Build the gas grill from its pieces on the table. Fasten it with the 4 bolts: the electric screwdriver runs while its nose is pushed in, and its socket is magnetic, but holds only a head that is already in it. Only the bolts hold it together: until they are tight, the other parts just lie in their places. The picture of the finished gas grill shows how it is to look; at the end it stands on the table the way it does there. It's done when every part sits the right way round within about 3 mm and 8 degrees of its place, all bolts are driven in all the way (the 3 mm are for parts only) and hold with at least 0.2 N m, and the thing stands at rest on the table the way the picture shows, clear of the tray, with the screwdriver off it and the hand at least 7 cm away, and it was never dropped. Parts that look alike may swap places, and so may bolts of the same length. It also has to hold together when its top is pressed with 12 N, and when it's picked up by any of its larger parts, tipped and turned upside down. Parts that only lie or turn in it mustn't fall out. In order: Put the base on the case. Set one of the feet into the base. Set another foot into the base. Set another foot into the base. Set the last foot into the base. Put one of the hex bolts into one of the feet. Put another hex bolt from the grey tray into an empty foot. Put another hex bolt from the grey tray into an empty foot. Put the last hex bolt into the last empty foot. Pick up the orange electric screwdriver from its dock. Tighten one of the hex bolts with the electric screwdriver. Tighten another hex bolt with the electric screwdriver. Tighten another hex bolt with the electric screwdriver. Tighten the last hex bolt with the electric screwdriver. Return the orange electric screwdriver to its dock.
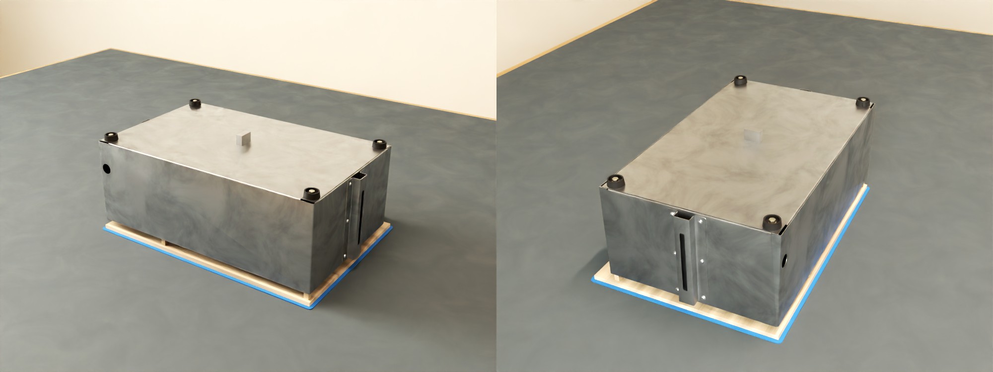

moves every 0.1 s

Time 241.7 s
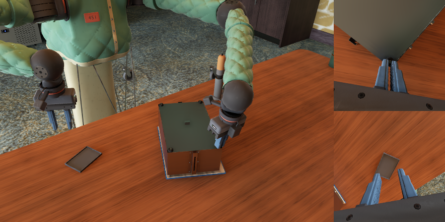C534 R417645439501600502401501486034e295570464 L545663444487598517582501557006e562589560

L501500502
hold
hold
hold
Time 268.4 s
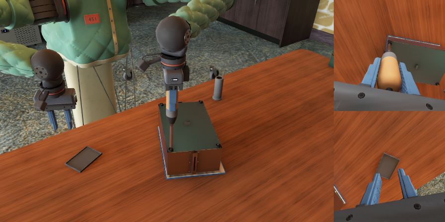C534 R417645439501600502401501485034e295571464 L504622439498600499492501600035e554561556

L501504502
L500501502
L500499501
L500498501
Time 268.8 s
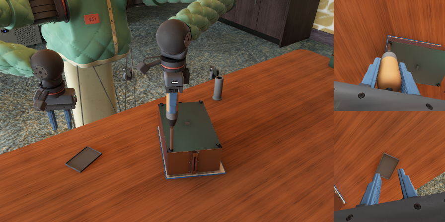C534 R417645439501600502401501486034e295571464 L504623439498600499492501600035e554563556

L499498500
L500498501
L501498502e494503493
L502498504500500500500
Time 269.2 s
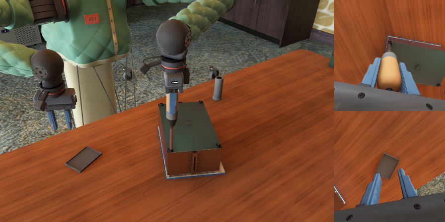C534 R417645439501600502401501485034e295571464 L504623439497600499492501600035e554562556

L501498504
L500498504
L499498504
L498498503
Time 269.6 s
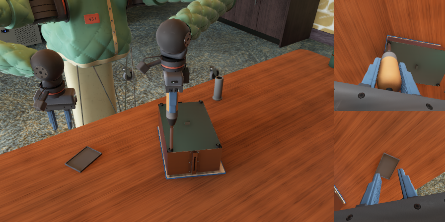C534 R417645439501600502401501485034e295571464 L504623440498600499492501600035e554562556

L497498502
L497498501
L498498500
L500498500
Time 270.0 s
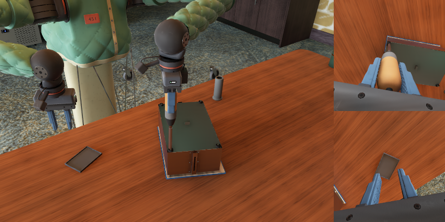C534 R417645439501600502401501486034e295571464 L503623440498600499492501600035e554562556

L502499500
L503499501
L502500503
L501500504
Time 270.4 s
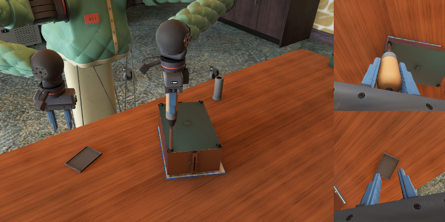C534 R417645439501600502401501486034e295571464 L504623440498600498492502600035e554562556

L501502503
L501504502
L500504502
L500504501
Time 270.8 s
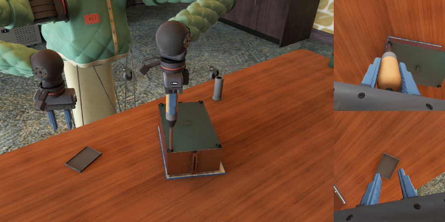C534 R417645439501600502401501486034e295571464 L503624440498600498492502600035e554563556

hold
L501504502
hold
L501504503
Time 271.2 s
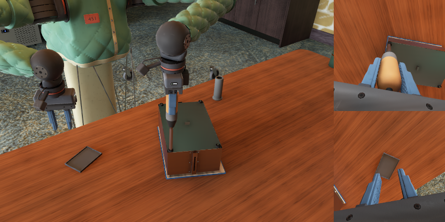C534 R417645439501600502401501486034e295571464 L504624439497600498492502600035e554563556

L500504504
L500505503
hold
hold
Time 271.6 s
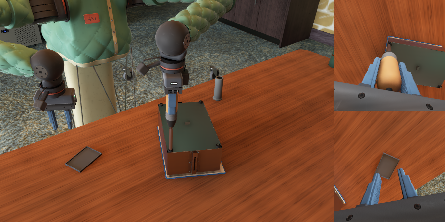C534 R417645439501600502401501486034e295571464 L503624440498600498492502600035e554563556

L501505502
hold
hold
hold
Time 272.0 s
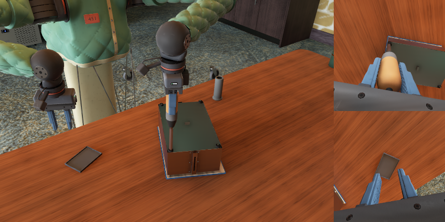C534 R417645439501600502401501486034e295571464 L504624440497600498492502600035e554563556

L500504503
L500501503
L500498503e493502493
L501495502
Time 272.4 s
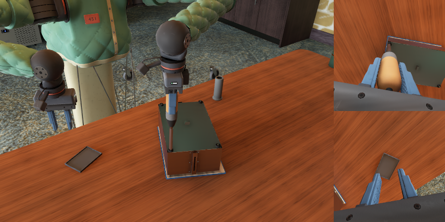C534 R417645439501600502401501485034e295571464 L504624440497600498492501600035e554563556

L500495501
hold
hold
L500497501
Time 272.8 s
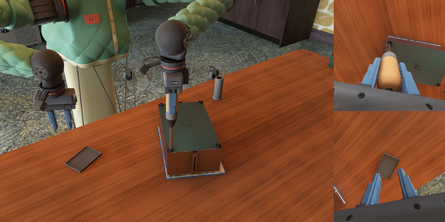C534 R417645439501600502401501485034e295571464 L504623439498600499492501600035e554562556

hold
L499498501
L498498502
L498498503
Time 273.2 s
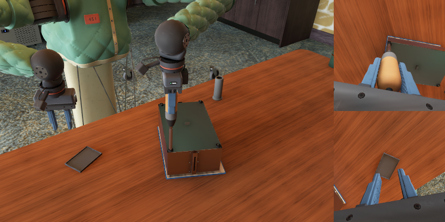C534 R417645439501600502401501485034e295571464 L503623439498600499492501600035e553562555

L499498504
L501497505
L502497505
L503497504
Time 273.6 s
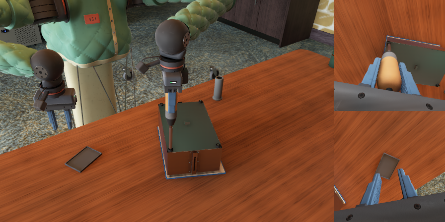C534 R417645439501600502401501486034e295571464 L503623440498600499492501600035e554562556

L503497502
L503497500
L502498499
L500498499
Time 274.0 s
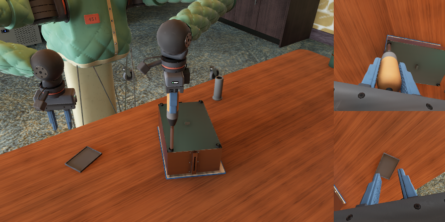C534 R417645439501600502401501486034e295571464 L504623440498600499492501600035e554562556

L498498500
L498498501
L498499503
L499500502
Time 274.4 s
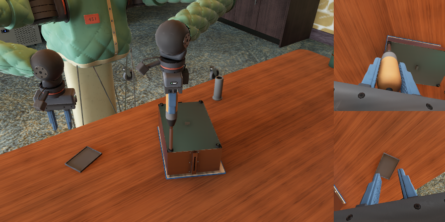C534 R417645439501600502401501486034e295571464 L503624440498600499492501600035e554563556

L500502502
L500503501
L500504501
L500504500
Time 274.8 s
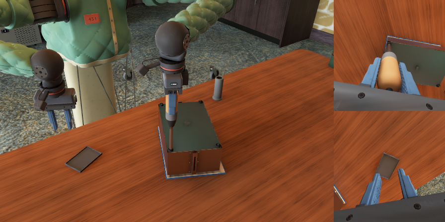C534 R417645439501600502401501485034e295571464 L503624440498600499492500600035e554563555

L501503500e494506493
L501503501
L500502502
L500503503
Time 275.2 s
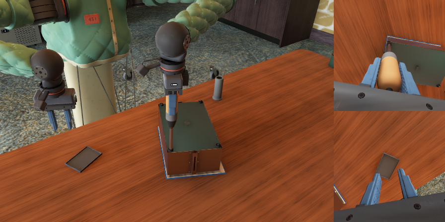C534 R417645439501600502401501485034e295571464 L503625440498600499492500600035e553563555

L500503503
L500503502
hold
hold
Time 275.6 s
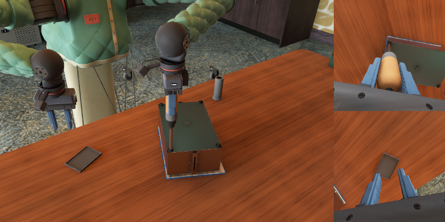C534 R417645439501600502401501485034e295571464 L503625440498600499492501600035e554563555

hold
hold
hold
hold
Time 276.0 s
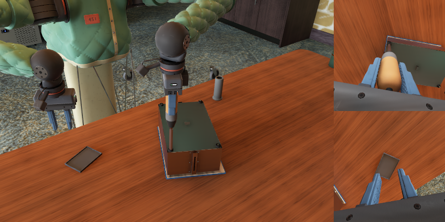C534 R417645439501600502401501486034e295571464 L503625440498600499492501600035e554563555

hold
L500503501
hold
L500503502
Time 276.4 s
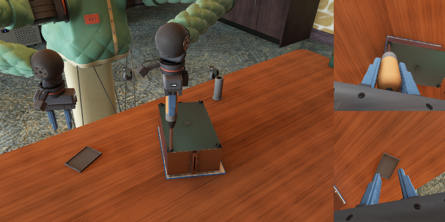C534 R417645439501600502401501485034e295571464 L503625440498600499492500600035e553563555

hold
hold
L500503501
hold
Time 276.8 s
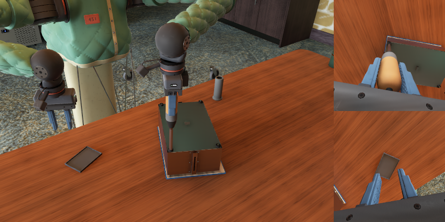C534 R417645439501600502401501486034e295571464 L503625440498600499492500600035e554563555

L500503501
hold
hold
hold
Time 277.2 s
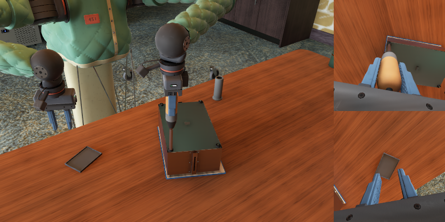C534 R417645439501600502401501486034e295571464 L503625440498600500492500600035e553563555

L500503501
hold
L500503501
L500504501
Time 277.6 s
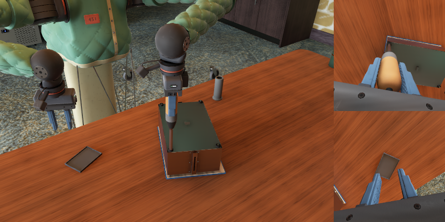C534 R417645439501600502401501485034e295571464 L503626440498600500492500600035e553563555

hold
L500503502
hold
hold
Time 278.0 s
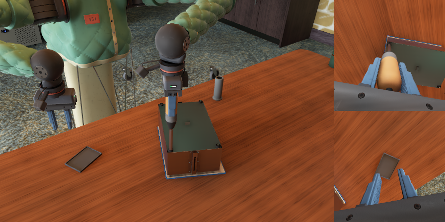C534 R417645439501600502401501486034e295571464 L503626440498600499492500600035e554564555

L500503501
L501503501
hold
hold
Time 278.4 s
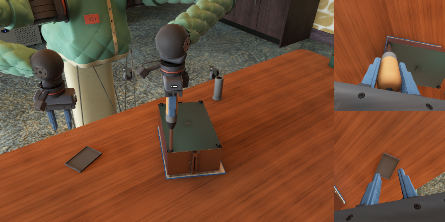C534 R417645439501600502401501486034e295571464 L503626440498600500490500600035e554564555

hold
hold
hold
hold
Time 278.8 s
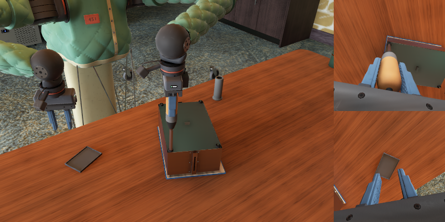C534 R417645439501600502401501486034e295571464 L503626440498600500492500600035e554564555

hold
hold
hold
L500502502
